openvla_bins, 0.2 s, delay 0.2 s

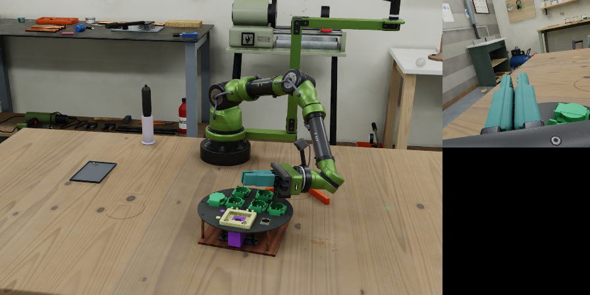R 63 73 1334, -96 -3 -29, -26 -33 91, 6. Camera 1466, 1 -93 -36

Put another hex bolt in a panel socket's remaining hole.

155 140 127 131 119 121 38
